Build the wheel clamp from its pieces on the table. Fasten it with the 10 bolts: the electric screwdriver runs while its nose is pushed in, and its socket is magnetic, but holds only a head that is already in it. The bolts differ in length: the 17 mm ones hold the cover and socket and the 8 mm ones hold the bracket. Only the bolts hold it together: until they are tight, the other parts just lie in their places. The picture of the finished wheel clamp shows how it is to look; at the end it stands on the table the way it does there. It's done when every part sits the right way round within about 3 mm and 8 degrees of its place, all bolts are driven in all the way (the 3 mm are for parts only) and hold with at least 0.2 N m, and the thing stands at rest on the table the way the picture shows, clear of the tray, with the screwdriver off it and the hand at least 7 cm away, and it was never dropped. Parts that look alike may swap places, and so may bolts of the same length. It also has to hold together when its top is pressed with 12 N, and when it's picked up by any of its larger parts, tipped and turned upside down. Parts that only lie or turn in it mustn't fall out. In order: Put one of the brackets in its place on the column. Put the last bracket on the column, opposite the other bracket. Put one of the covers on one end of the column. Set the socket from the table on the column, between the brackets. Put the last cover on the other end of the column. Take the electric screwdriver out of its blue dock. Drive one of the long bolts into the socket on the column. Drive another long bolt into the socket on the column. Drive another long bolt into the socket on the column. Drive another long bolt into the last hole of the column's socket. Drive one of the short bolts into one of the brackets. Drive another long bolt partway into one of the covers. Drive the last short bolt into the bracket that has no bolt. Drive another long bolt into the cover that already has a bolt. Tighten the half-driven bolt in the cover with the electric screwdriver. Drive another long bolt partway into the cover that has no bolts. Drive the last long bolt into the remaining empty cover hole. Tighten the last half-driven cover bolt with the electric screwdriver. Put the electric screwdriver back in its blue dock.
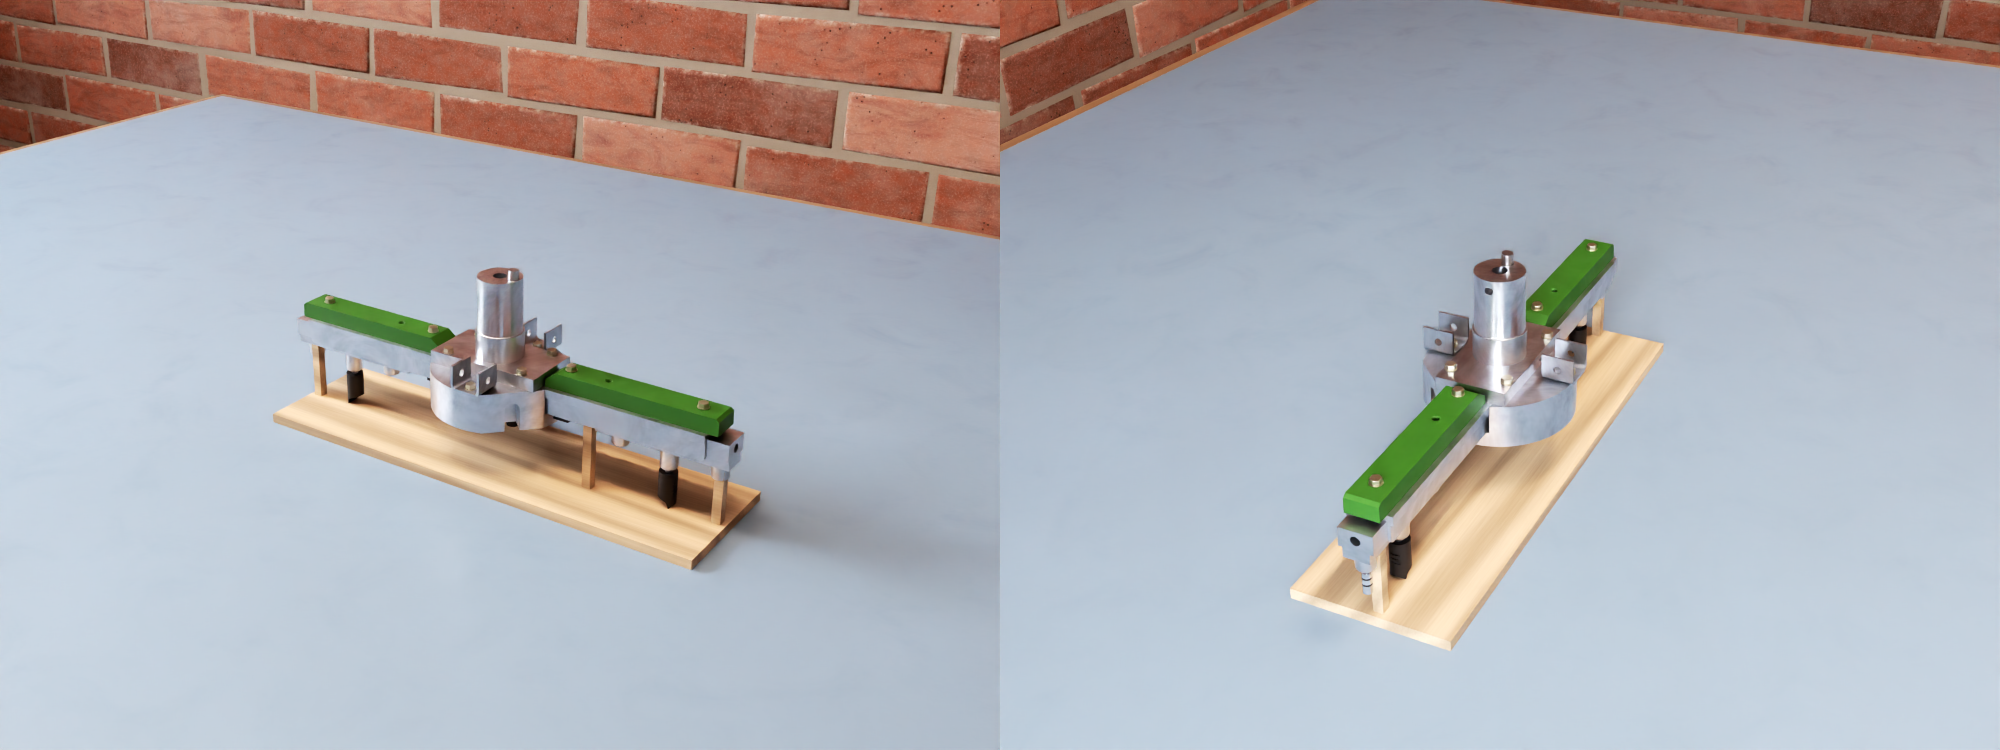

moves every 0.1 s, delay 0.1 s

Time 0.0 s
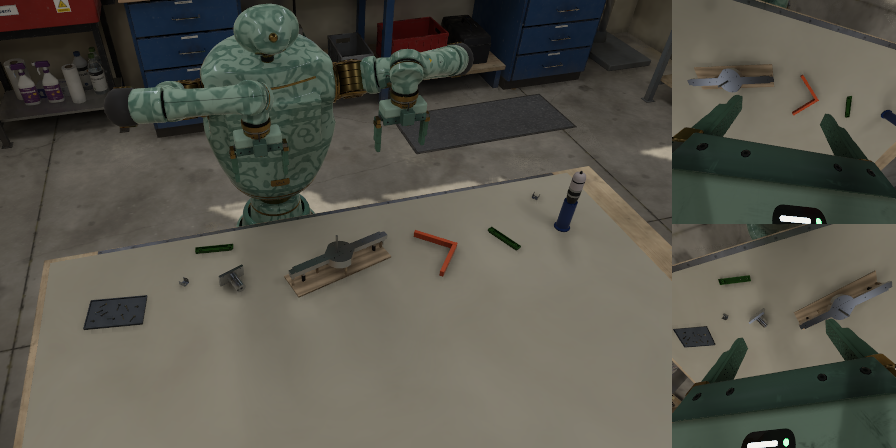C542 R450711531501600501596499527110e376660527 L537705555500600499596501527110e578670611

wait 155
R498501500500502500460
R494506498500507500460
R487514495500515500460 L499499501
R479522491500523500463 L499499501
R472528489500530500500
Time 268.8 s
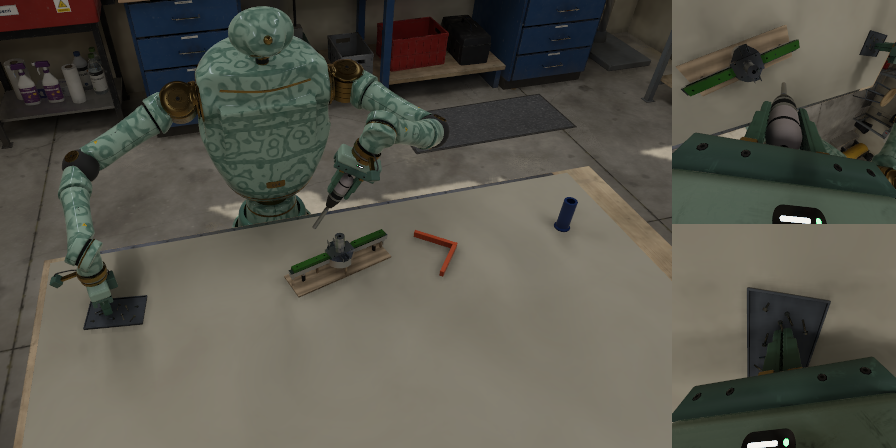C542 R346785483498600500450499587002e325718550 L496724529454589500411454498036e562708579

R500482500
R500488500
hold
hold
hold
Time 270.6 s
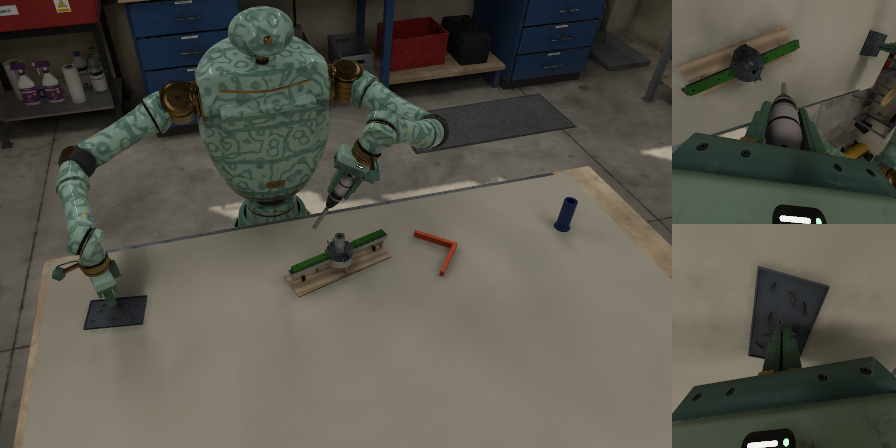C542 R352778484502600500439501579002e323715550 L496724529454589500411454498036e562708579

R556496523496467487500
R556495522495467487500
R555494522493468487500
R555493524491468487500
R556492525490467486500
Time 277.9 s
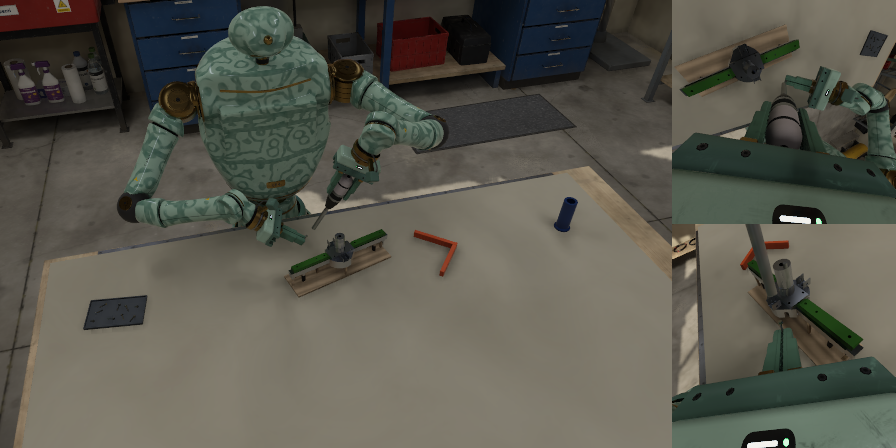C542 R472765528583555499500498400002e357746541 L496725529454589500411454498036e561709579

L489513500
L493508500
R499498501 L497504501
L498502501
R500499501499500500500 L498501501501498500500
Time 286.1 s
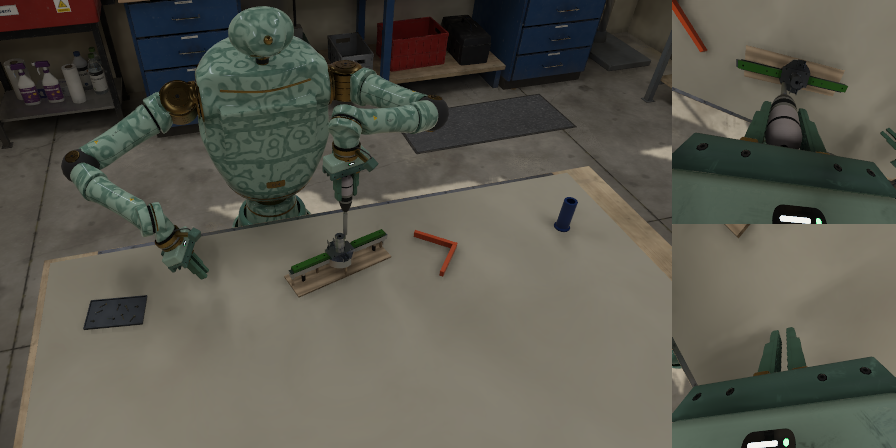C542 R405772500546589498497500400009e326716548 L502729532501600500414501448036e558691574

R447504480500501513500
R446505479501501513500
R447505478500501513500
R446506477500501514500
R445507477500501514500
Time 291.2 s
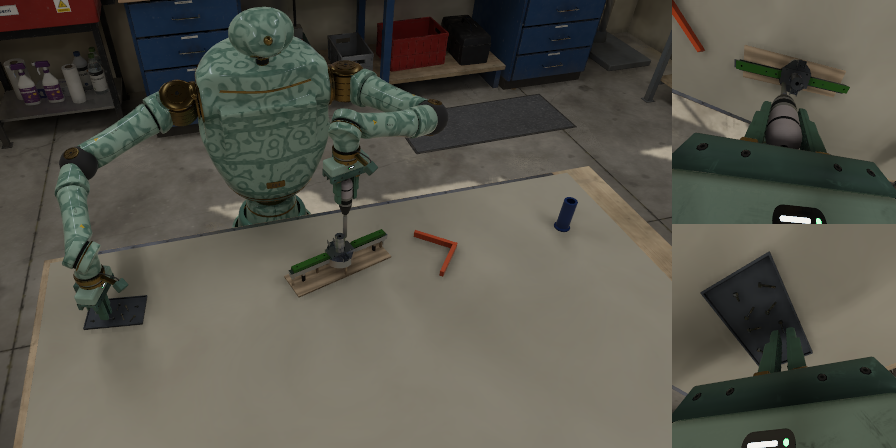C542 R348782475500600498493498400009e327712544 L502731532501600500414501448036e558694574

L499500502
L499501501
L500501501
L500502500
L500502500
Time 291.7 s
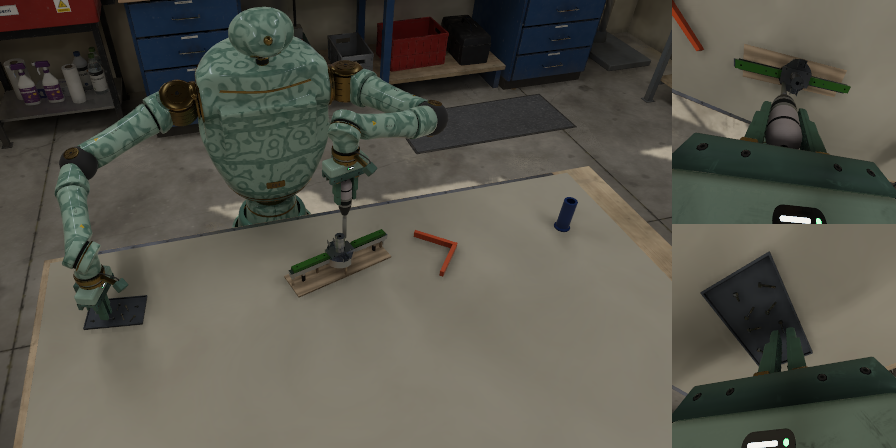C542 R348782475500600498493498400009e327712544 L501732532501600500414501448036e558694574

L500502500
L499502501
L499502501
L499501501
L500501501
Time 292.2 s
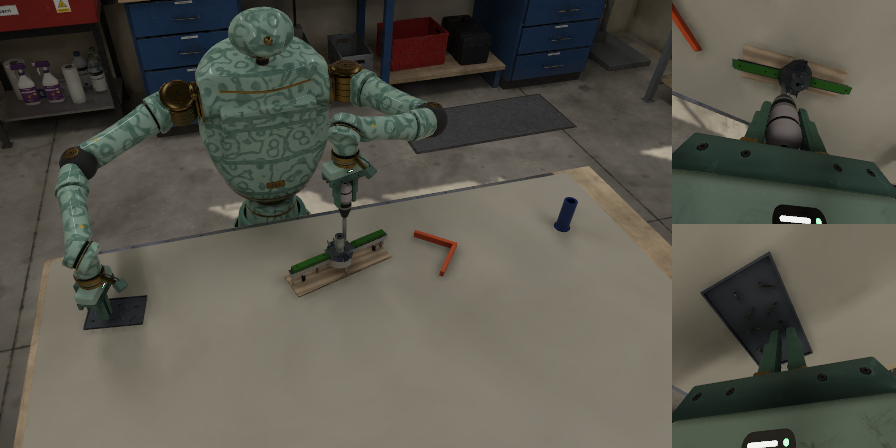C542 R348782475500600498493498400009e327712544 L501734532501600500414501448036e558696573

L500501501
L500501501
L499501501
L500498501
hold
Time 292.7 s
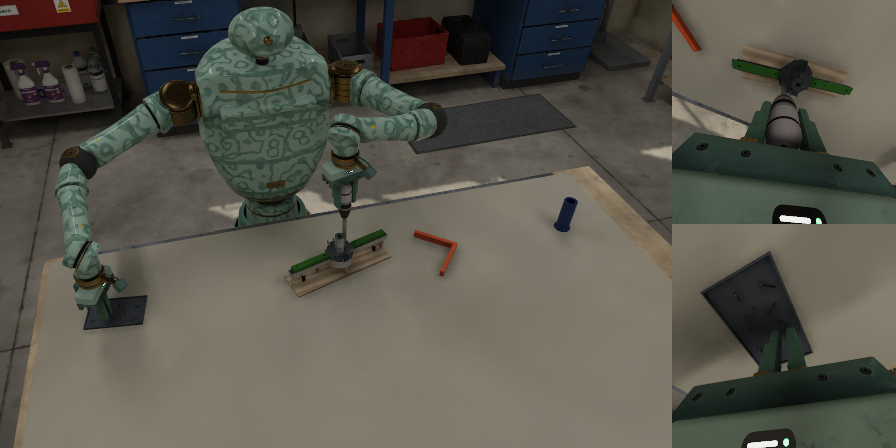C542 R348782475500600498493498400009e327712544 L501735532501600500414501448036e558696574

L500499500
hold
hold
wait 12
L501499501
hold
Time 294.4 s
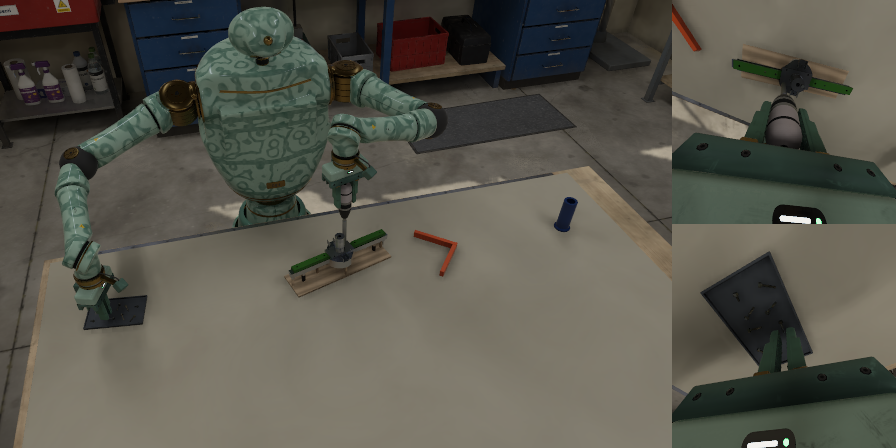C542 R348782475500600498493498400009e327712544 L501735532501600500414501448036e558696574

hold
L499499501
L498499501
L498499500
hold
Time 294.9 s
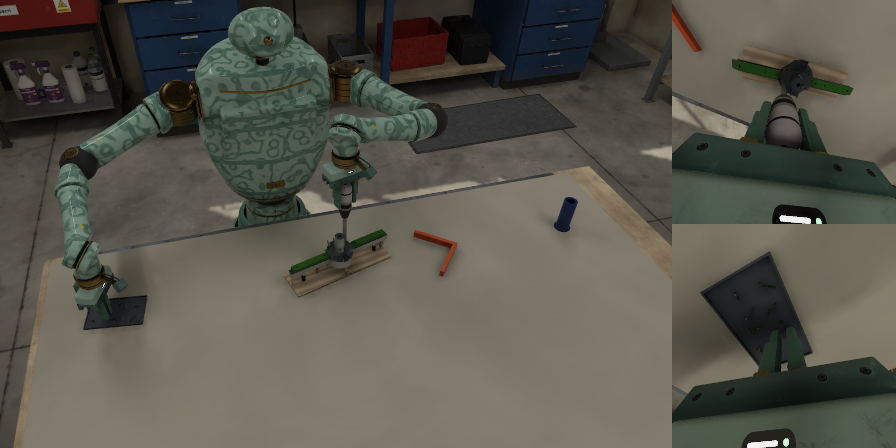C542 R348782475500600498493498400009e327712544 L501735532501600500414501448036e558696574

L500498501
hold
L501498501
hold
L500499501
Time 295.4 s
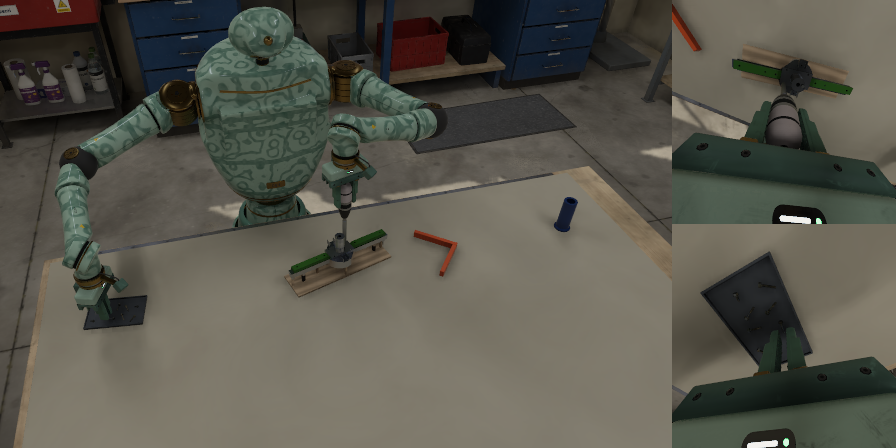C542 R348782475500600498493498400009e327712544 L501735532501600500414501448036e558696574

hold
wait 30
L501500500
hold
hold
L500499502
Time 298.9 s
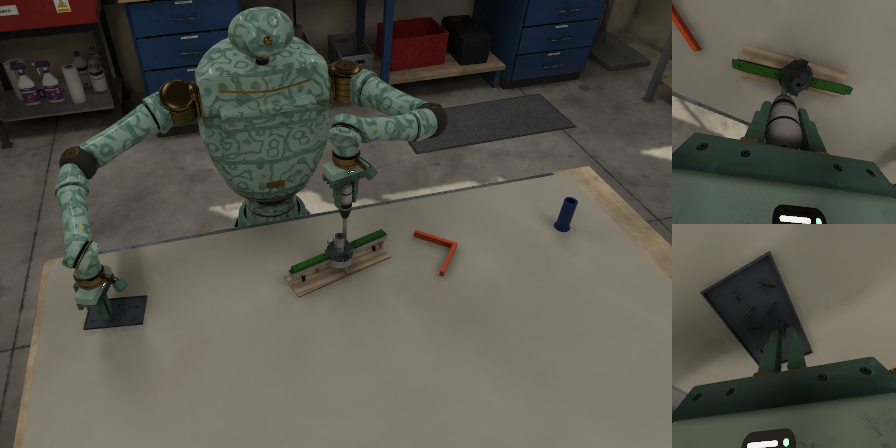C542 R348782475500600498493498400009e327712544 L502735532500600500414500448036e559696574

L499499501
L498500500
hold
L500500500
hold
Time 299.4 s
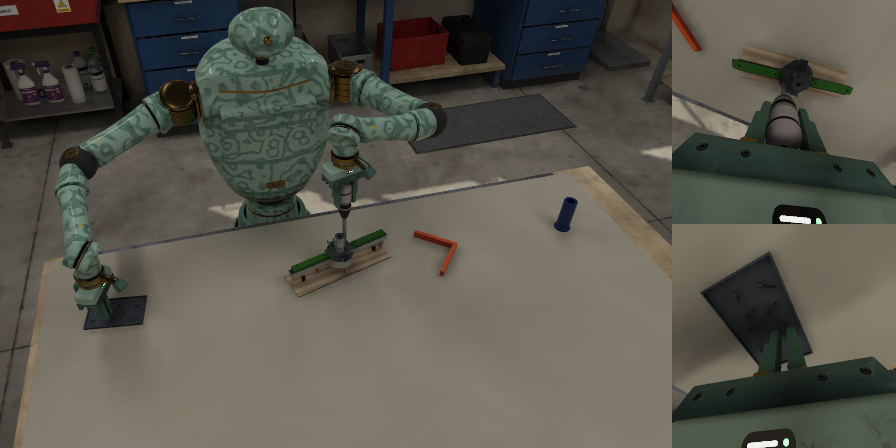C542 R348782475500600498493498400009e327712544 L501735532501600500414501448036e558696573

L501500501
hold
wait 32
L500502500
L500504500
hold
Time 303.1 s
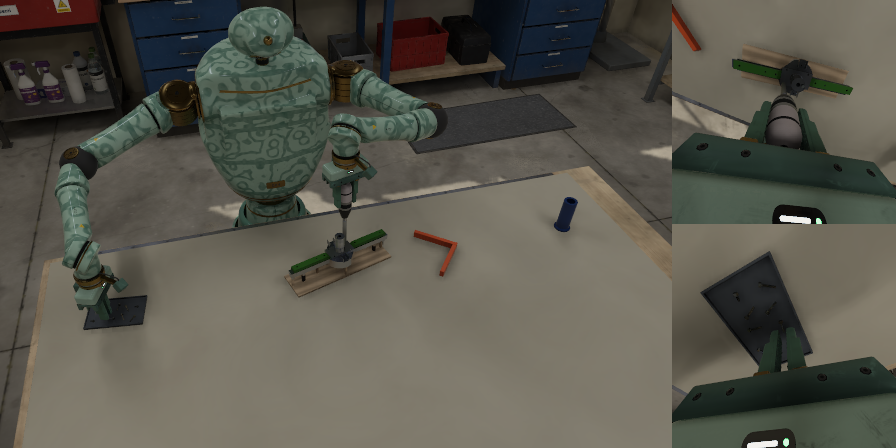C542 R348782475500600498493498400009e327712544 L501735532500600500414500448036e558696574

hold
hold
hold
hold
hold
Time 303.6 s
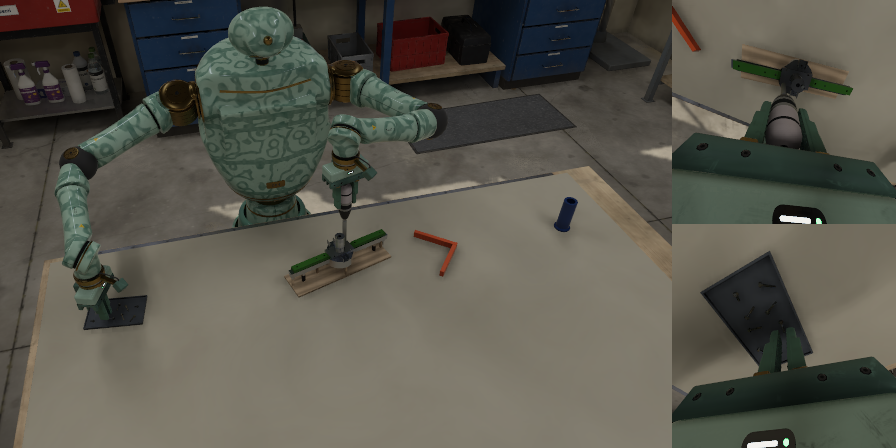C542 R348782475500600498493498400009e327712544 L501735532501600500414500448036e558697574

Le501495501
L500502501
L500502501
L501502501
hold
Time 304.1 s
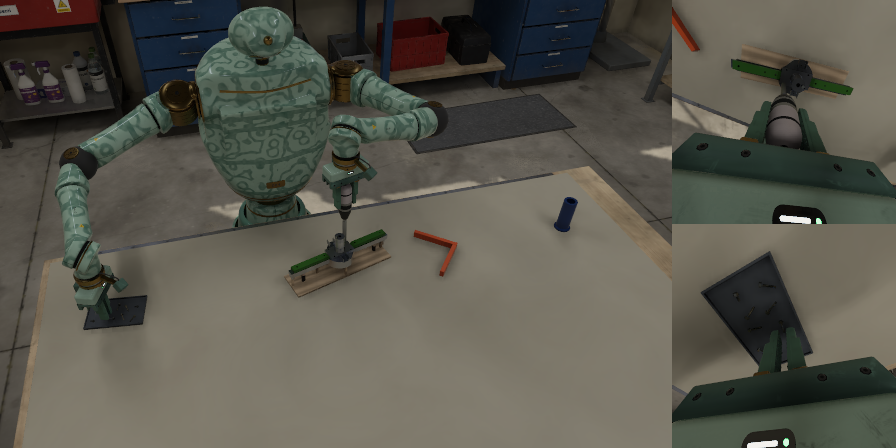C542 R348782475500600498493498400009e327712544 L501735532500600500414500448036e559695574

L500503500
hold
hold
hold
hold
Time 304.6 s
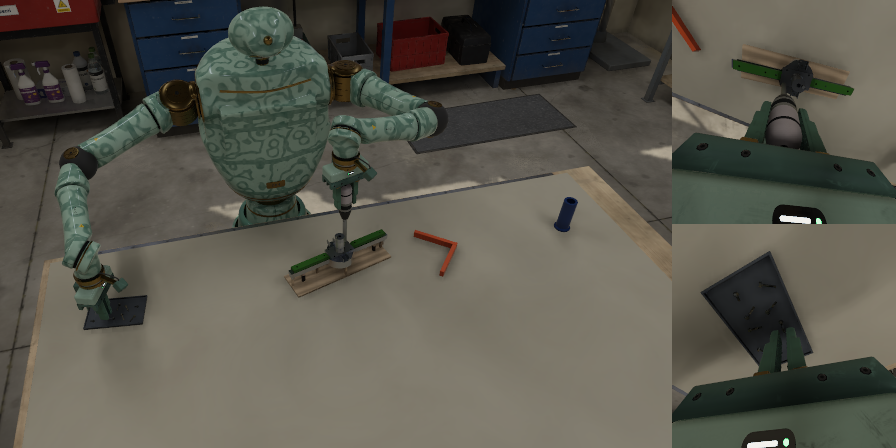C542 R348782475500600498493498400009e327712544 L502736532501600500414501448036e559696574

L500503501
hold
hold
hold
hold
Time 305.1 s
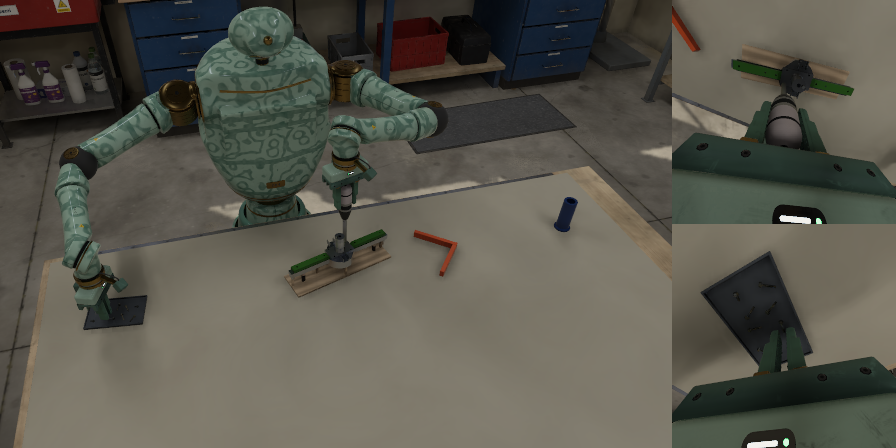C542 R348782475500600498493498400009e327712544 L501736532501600500414501448036e559696574

R501501501
R502503501 L500503500
R502504501
R501504500
R501504500
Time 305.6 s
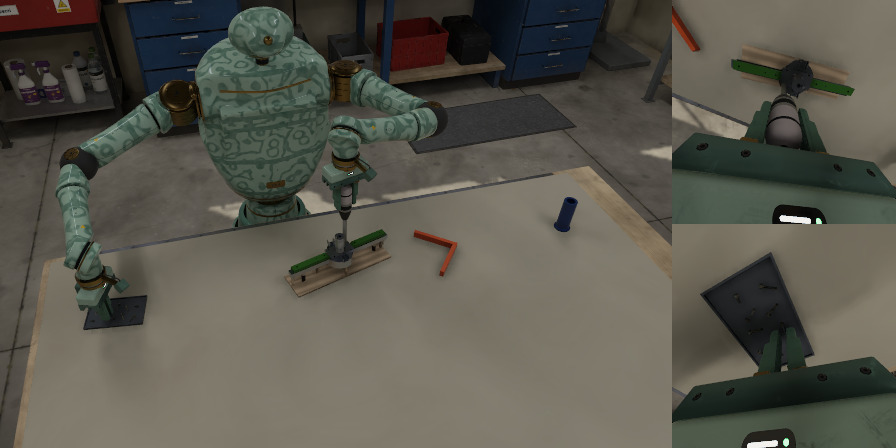C542 R348783476500600498493498400009e328713544 L501736532501600500414501448036e559696574

R501504500
R500503500 L500503501
R499502500
hold
R500501500
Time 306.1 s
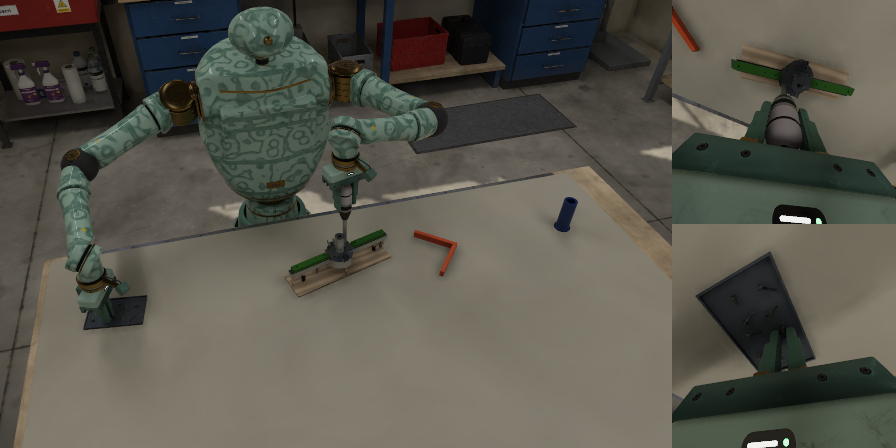C542 R348785475500600498493498400009e328714544 L501736532501600500414501448036e559696574

R501502500
R501502500
L500503500
R500500500
hold
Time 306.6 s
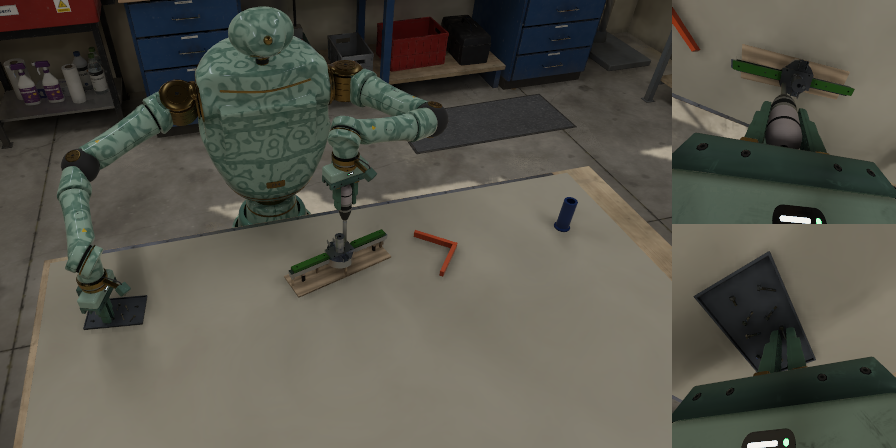C542 R348786475500600498493498400009e328714544 L501736532501600500414501448036e559696574

hold
hold
hold
hold
hold
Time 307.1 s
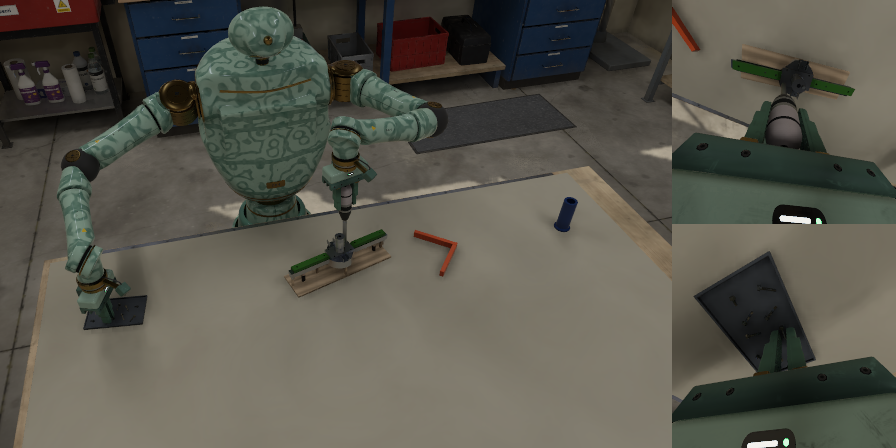C542 R348786475500600498493498400009e328714544 L501736532501600500414501448036e559696574

L500503501
hold
hold
hold
L500503500
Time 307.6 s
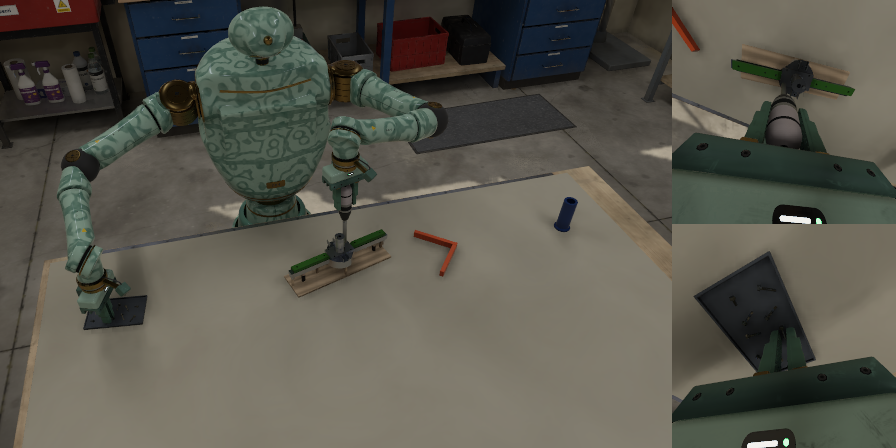C542 R348786475500600498493498400009e328714544 L501736532501600500414501448036e559696574

R500500500500500500491
hold
R500498501
R501491500 L500503501
R501483500
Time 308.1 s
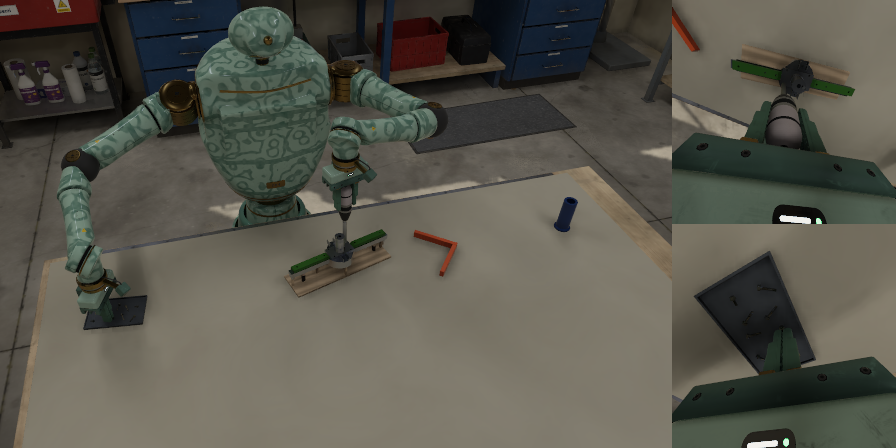C542 R348786475500600498493498400001e328714544 L501737532501600500414501448036e559696574

R500480500
R500483501
R500490500 L500503500
R501496500
hold
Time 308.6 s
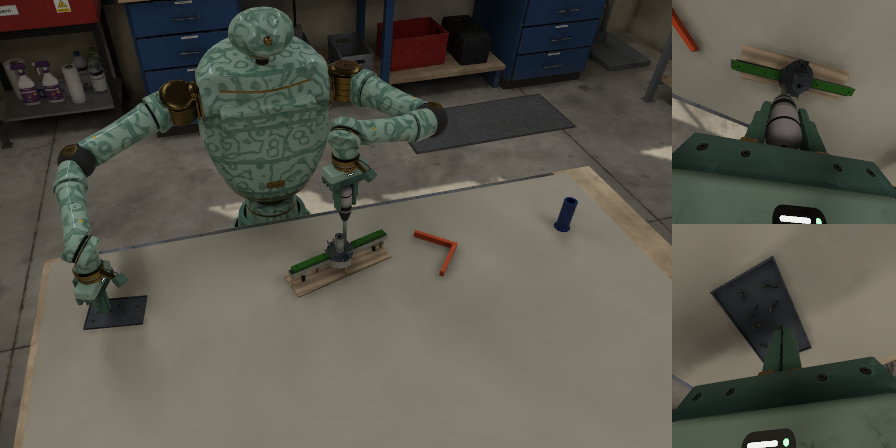C542 R348778475500600498493498400002e327711544 L501737532501600500414501448036e559696574

L500503501
hold
hold
hold
hold
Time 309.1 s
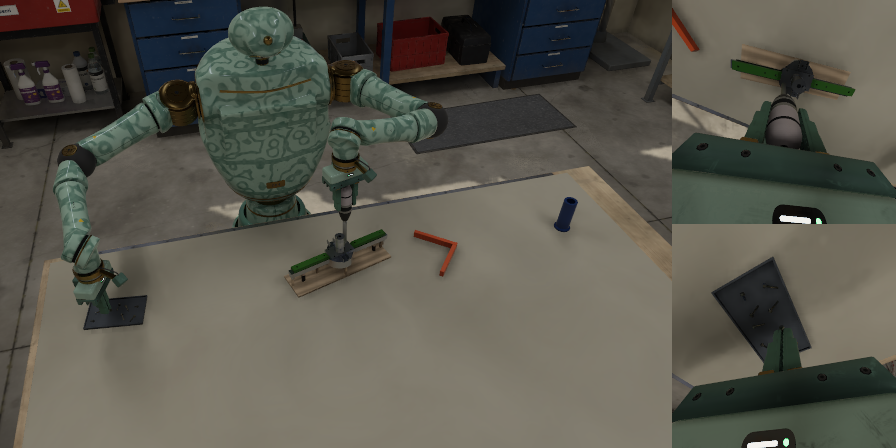C542 R349778475500600498493498400002e327711544 L501737532501600500414501448036e559697574

L500503500
hold
hold
L500503501
R501500501
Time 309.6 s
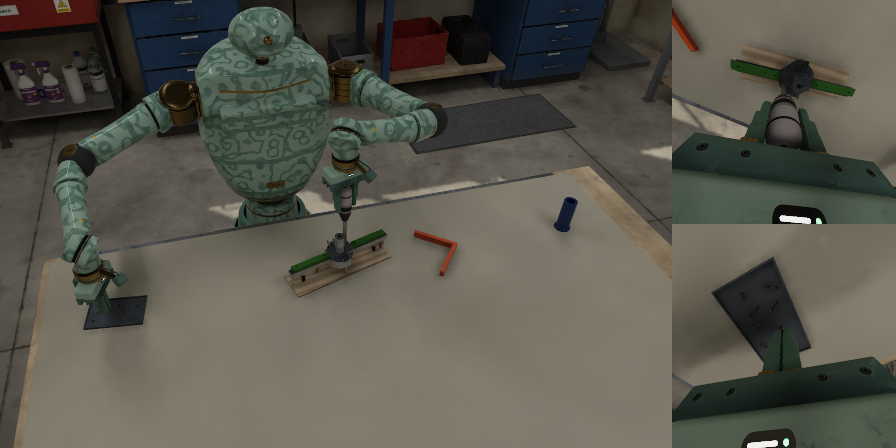C542 R349778475500600498493498400002e327711544 L501737532501600500414501448036e559697574

R509499504500500498500
R520498508500500495500
R537496516500499491500
R551494523500499489500 L500503501
R555494526501499488500
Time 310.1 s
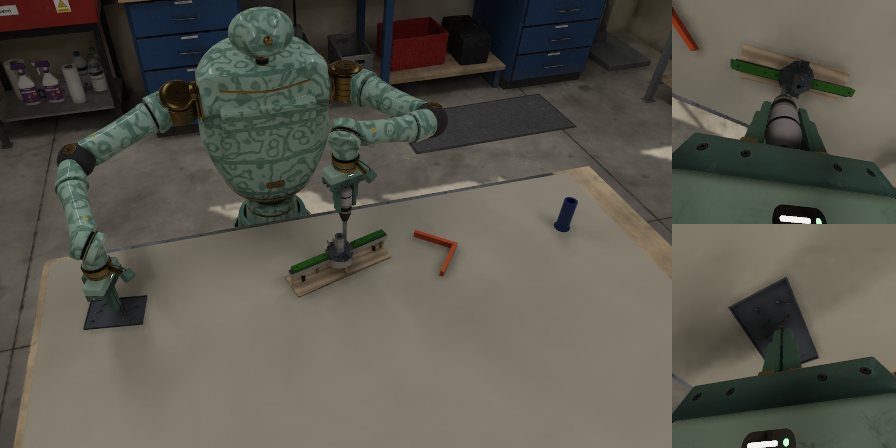C542 R357777479507600498493499400002e326711546 L501737532501600500415501448036e559697574

R554493525501499487500
R553494523500499487500
R554494521500499487500
R557494521500499486500
R560494522500498486500
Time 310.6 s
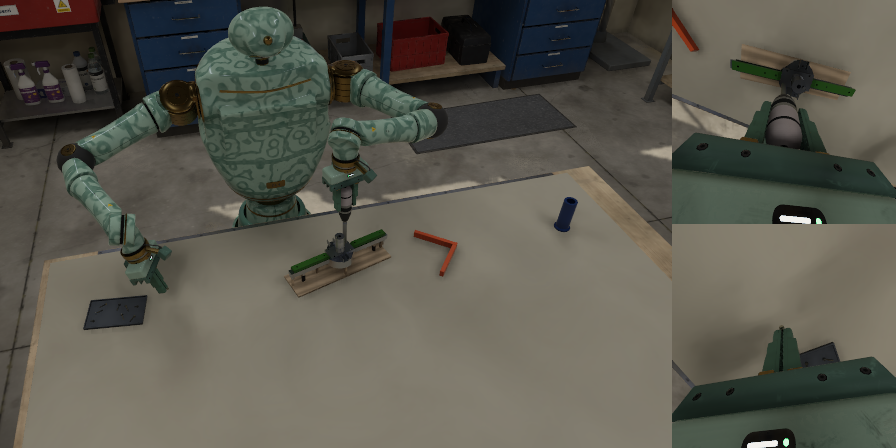C542 R382775490526597498495500400002e325713548 L501737532501600500414501448036e559697574

R558494522500499487500
R557494522500499487500
R556493522500499487500
R557492523499499486500
R556493523499499486500
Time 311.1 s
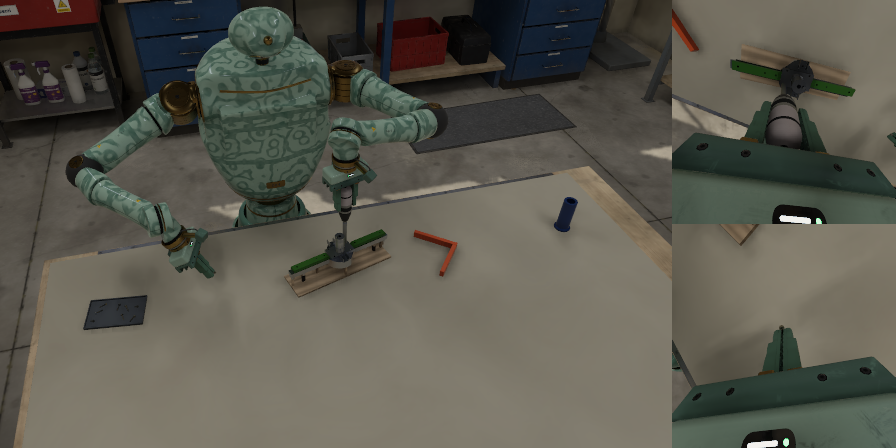C542 R415771503549587499497501400002e330720545 L501737532501600500414501448036e559697574

R553494524499499487500
R552494524499499487500
R553494524499499487500
R555493524500499487500
R557493524500499487500
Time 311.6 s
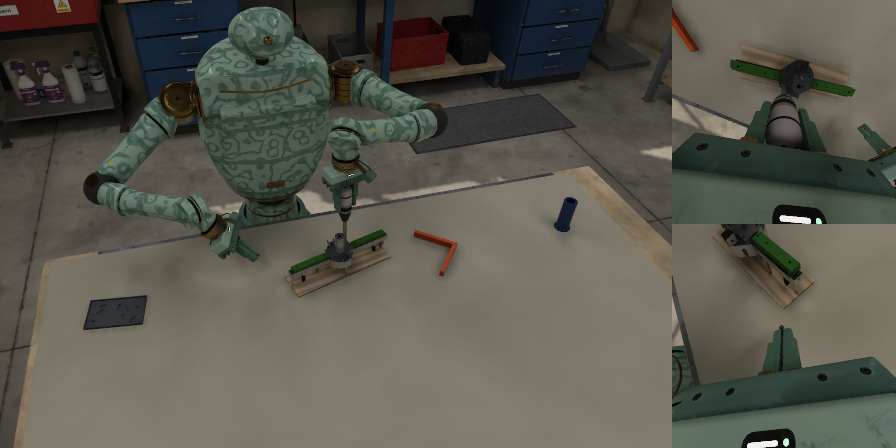C542 R444768515568573499499500400002e339732542 L501737532501600500414501448036e559697574

R557494524499500487500
R553494522499500488500
R539494517499500491500
R525495510499500494500
R512497505
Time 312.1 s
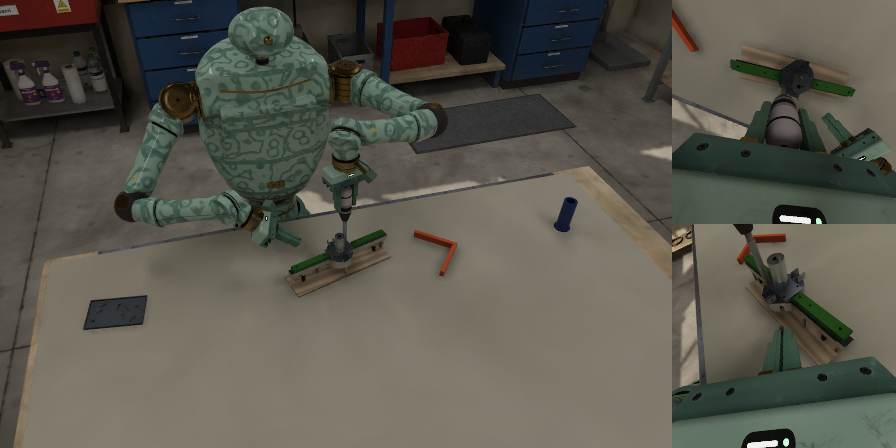C542 R470765527582557500500499400002e356746541 L502737532501600500414500448036e559697574

hold
hold
R500500500
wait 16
L500501500500497500500
L500498500500494500500
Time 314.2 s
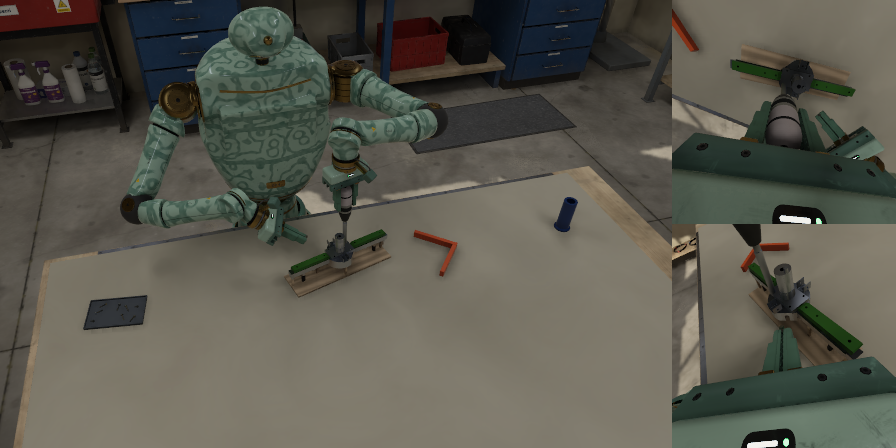C542 R474764528583555499500499400002e359747542 L501737532501600500415501448036e559697574

L500489500500494500500
L499480500
L499475500
L500477500500500500500
L500475500
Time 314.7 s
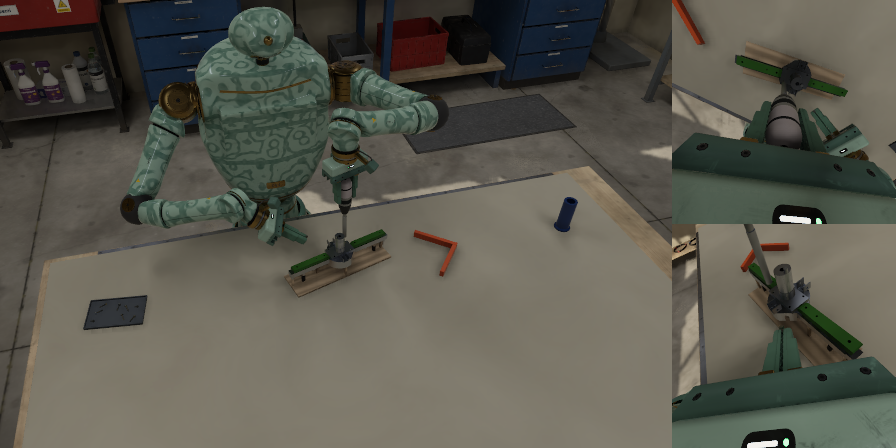C542 R474764528583555499500499400002e359747542 L501731532501600500418501443036e558691574

L500470500500501501500
L497474500499506505500
L495483499499512510500
L493497498498519515500
L491507496496525520500
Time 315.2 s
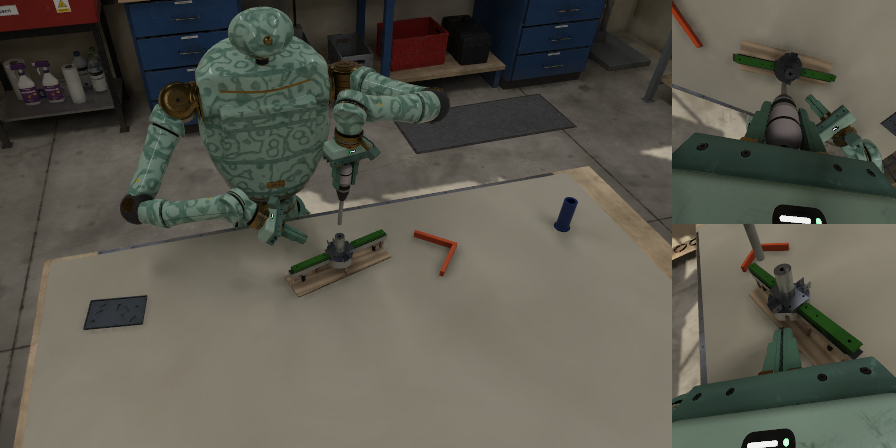C542 R473764528583555499500499400002e359747542 L500719532493600500413494450036e559685575

L489513496493527522500
L490512497492525522500e502553507
L492509498493520517500
L495505498495513511500
L497502499497506506500
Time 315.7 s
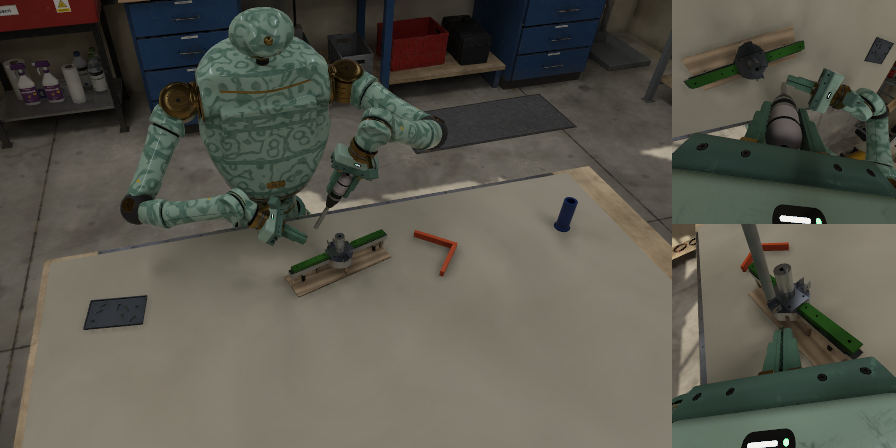C542 R474764528583555499500499400002e359747542 L495724529457590500410457495036e560709578

hold
hold
hold
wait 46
L499500501
L496505500
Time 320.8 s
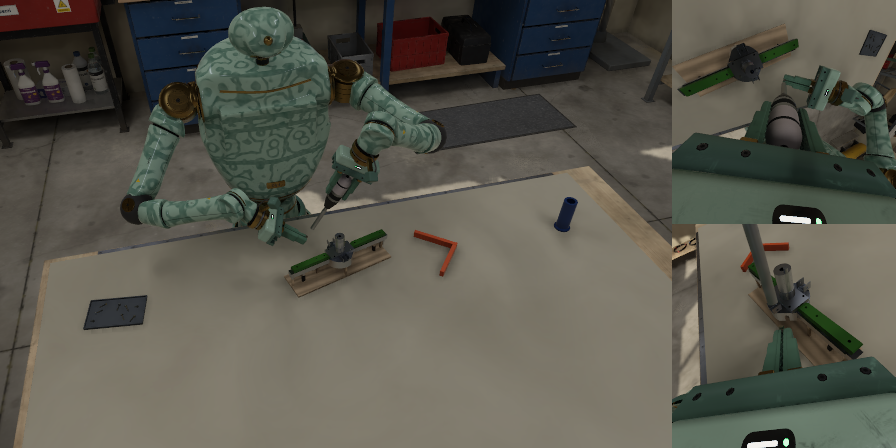C542 R474764528583555499500499400002e359747542 L495725529454589500411454499036e560712578

L493510499
L492513499
L493511499
L495507500
L497504501
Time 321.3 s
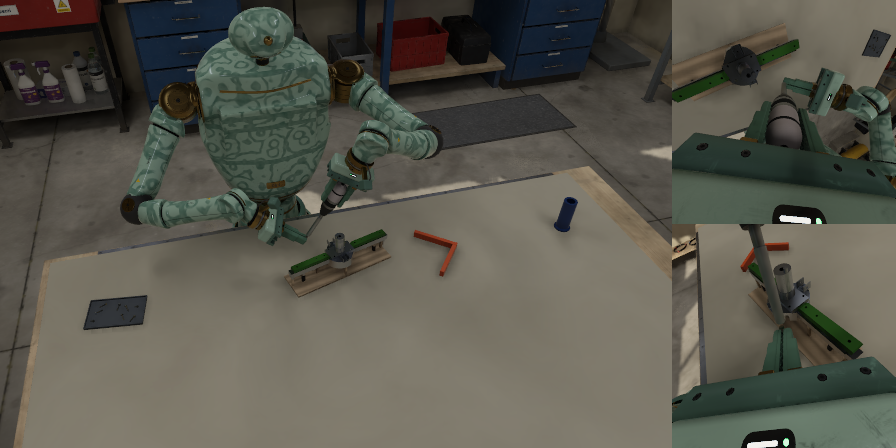C542 R474764528583555499500499400002e359747542 L492730528454589500411454499036e558716578

L497503502
L498501501500499500500
L498499501502496500500
L499498501504492500500
L500499502505491500500
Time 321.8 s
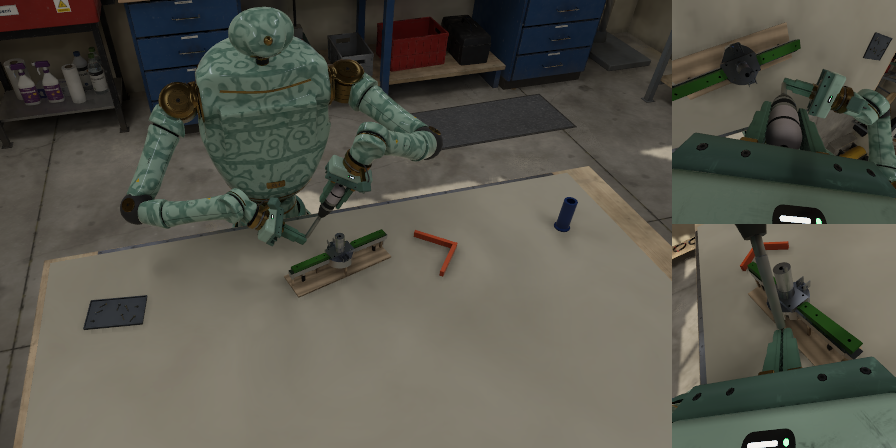C542 R473765528583556499500499400002e359747542 L491732529454589500411454496036e558717578

L501500502504492501500
L501500501504492501500
L502499500505492500500
L501499499505492500500
L501499498505492499500
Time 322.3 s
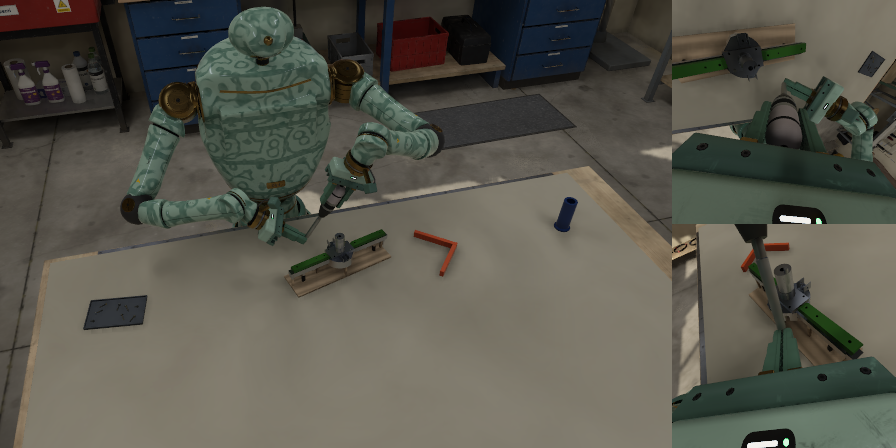C542 R474764528583555499500499400002e359747542 L491732529453588500414454477036e559715579

L499498499505492499500
L499498500506487499500
R499499501 L499498502510478499500
L500498502514471500500
L500499502516468500500
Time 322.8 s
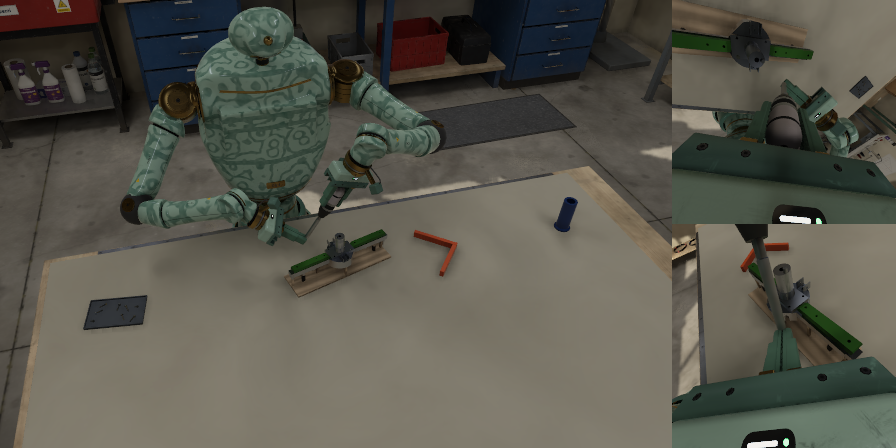C542 R474764528583555499500499400001e359747542 L491732529454589501424461448036e560712578

L500499501517468500500
L500498501517469500500
L500498500517469500500
L500498500517469500500
L501498500512478500500
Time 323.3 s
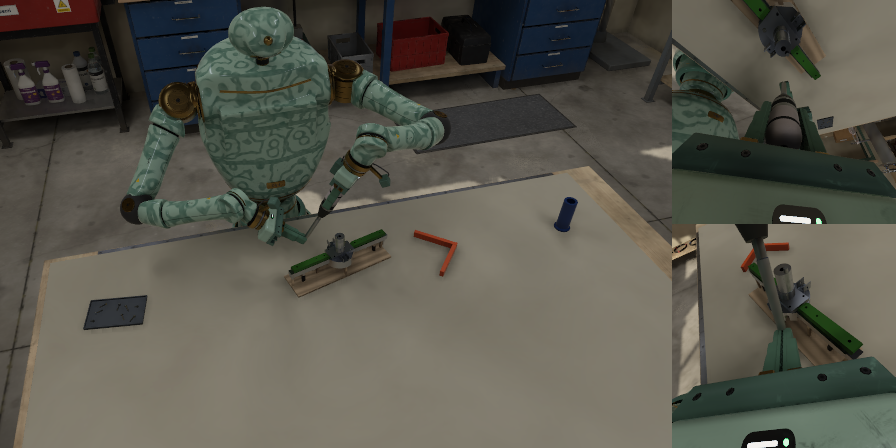C542 R474764528583555499500499400001e359747542 L491732529453588501468484407036e563706580

L501498500502496500500
L500498500495507500500
L500498501496507499500
hold
hold
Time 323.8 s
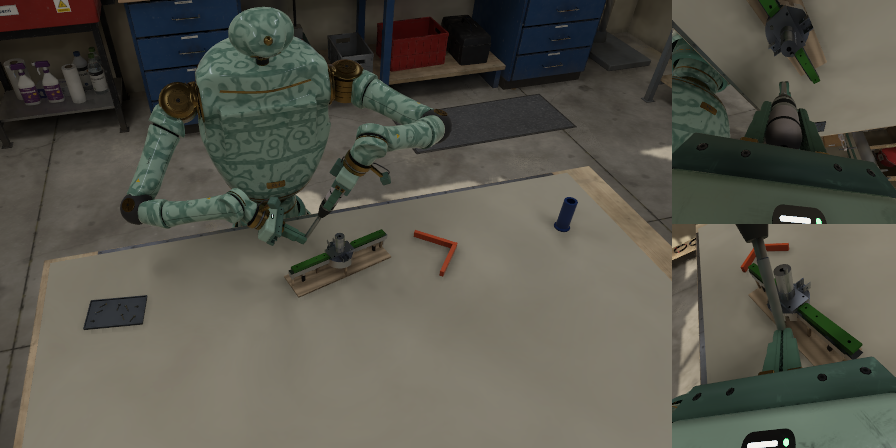C542 R474764528583555499500499400002e359747542 L491732529453588501473487405036e563705580

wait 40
R499499501500500500514
R500500501500500500508
hold
hold
hold
